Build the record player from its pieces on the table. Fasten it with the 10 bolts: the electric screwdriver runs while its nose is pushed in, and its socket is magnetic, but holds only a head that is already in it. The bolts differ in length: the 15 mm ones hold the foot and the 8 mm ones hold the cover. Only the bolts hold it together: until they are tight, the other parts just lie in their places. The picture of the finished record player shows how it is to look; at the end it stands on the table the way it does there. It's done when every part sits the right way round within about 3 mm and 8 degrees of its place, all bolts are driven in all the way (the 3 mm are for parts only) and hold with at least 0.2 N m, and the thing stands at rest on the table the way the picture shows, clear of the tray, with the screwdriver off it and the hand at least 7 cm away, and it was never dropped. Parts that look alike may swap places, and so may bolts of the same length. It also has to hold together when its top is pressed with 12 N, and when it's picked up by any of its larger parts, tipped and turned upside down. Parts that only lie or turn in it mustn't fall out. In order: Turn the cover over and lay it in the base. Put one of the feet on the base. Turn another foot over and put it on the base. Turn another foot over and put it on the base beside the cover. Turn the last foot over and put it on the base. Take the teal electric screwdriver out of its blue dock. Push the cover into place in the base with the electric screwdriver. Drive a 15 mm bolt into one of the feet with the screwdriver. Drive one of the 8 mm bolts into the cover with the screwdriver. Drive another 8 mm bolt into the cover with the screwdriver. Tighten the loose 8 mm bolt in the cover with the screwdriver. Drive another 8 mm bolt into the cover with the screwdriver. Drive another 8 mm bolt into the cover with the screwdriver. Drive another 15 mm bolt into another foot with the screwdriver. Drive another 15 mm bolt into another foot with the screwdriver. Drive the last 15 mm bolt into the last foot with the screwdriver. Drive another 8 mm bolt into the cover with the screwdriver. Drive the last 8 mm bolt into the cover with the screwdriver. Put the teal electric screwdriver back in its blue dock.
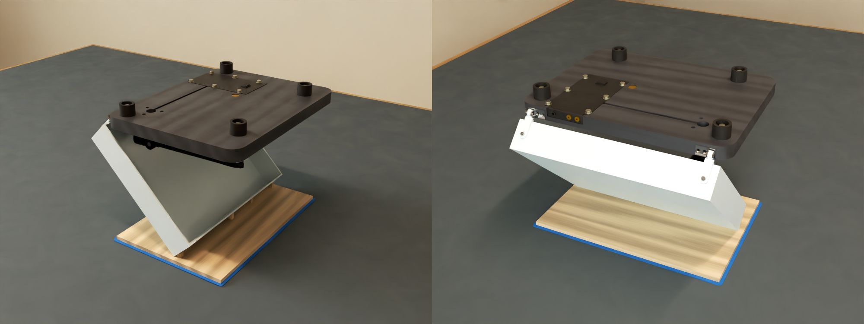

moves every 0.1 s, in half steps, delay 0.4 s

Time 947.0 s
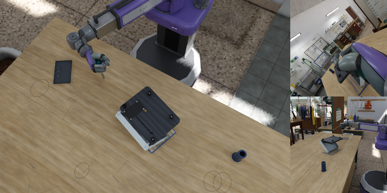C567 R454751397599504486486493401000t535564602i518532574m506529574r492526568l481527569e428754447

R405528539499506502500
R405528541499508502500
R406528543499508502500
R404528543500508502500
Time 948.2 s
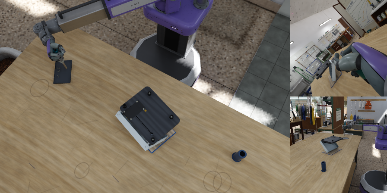C567 R396769421596502471471492405000t535564602i518532574m506529574r492526568l481527569e379771471

R493512504
R499506502
hold
R502498501
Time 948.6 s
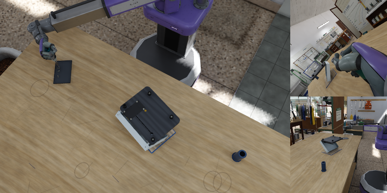C567 R384776426594501467467492406000t535564602i518532574m506529574r492526568l481527569e370777476

hold
Rl502500484
Rr500500495
hold
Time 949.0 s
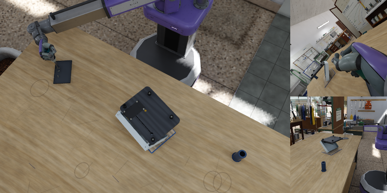C567 R383778427594501467467492406000t535564602i518532574m506529574r492526568l481527569e368779476

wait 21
R502502501l501500484
R504508501501500504500
R504512501
R504512501
R502508501
R502506501
R502502501500504502500l502500484
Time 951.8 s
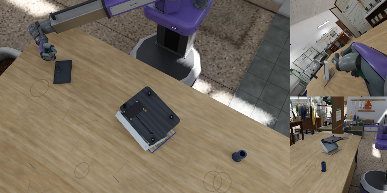C567 R383779427594502467468492406000t535564602i518532574m506529574r492526568l481527569e369779476

R502500500500512502500
R501500498500520500500
R501500496500528500500t499501499
R503500495502534500500
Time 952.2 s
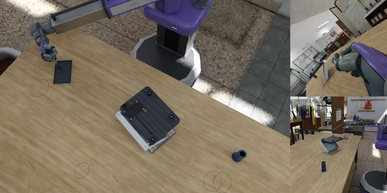C567 R383781427594503467467491406000t535564602i518532574m506529574r492526568l481527569e369781476

R503500495501538498500t498502499
R501500496500540498500
R500498494500540498500
R500498494500540498500t498502499
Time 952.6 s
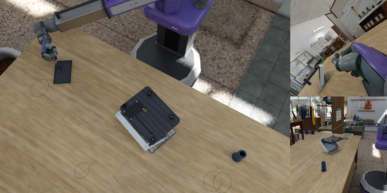C567 R383781426588504453454491412000t535564602i518532574m506529574r492526568l481528569e374781479

R501500496500538498500
R500500498500538498500
R498500499500540498500
R498500499500540498500
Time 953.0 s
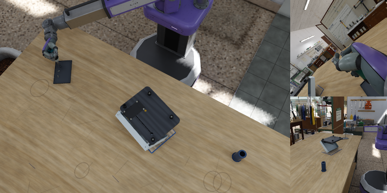C567 R382781424574504432433491426000t535565602i518532574m506529574r492526568l481528569e386781484

R498500500500538498500
R496500501500538498500t498502499
R496500501500538498500
R497500503500540498500
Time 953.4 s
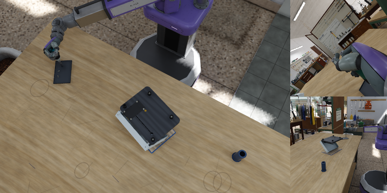C567 R381781423554503416416491446000t535565602i518532574m506529574r492526568l481528569e399780486

R495500503500538498500
R495500505500538498500t498503499
R496500507500538498500
R496500507500540500500
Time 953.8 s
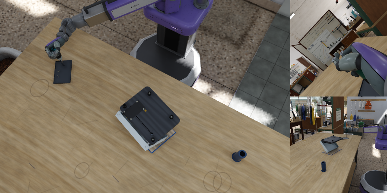C567 R379781423531503405405491469000t535565602i518532574m506529574r492526568l481528569e411780486

R496498507498540500500
R496498507498536499500
R498498507500528498500l501500484
R499498504500518498500
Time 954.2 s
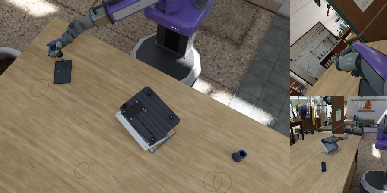C567 R377781424505503400401491494000t534565602i518532574m506529574r492526568l481528569e423780484

R500496502
R500494500
R501490498t499502499
R502490500t500500499
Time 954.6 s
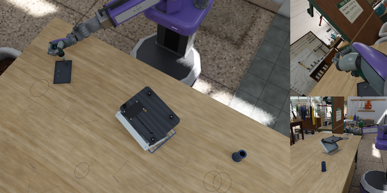C567 R375781425484503401402491516000t534565602i518532574m506529574r492526568l481528569e432779480

R502490500r500499496
R502490501502496500500
R506490500502488500500t499501500
R510492499500480500500
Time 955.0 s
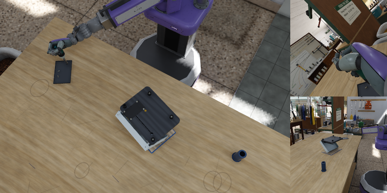C567 R375780425482502402402492518000t535565602i518532574m506529574r492526568l481528569e433779479

R512494499500472502500r499500496
R515496500502466501500t499501500
R516498500502462500500
R517500502502462500500
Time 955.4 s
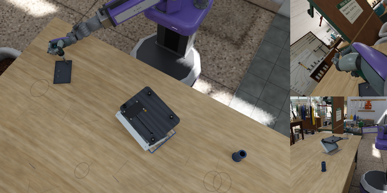C567 R376779425487503401401492513000t535565602i518532574m506529574r492525568l481527569e433778480

R517498504502462500500r500501496
R516498504502460500500
R516498504502460500500
R516498504500460502500
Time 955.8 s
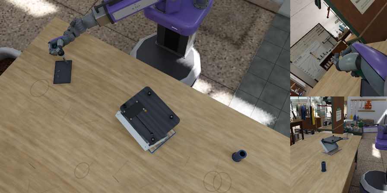C567 R379778424510502400401492490000t535564602i518532574m506529574r491525568l481527569e426777485

R516496506500462502500
R513496509500462502500
R513496509502464501500l502500484
R510496508502470501500
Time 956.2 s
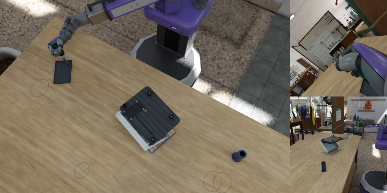C567 R384779425535502406407492465000t535564602i518532574m506529574r491526568l481527569e417778488

R510496506500478502500
R505498505500486502500
hold
hold
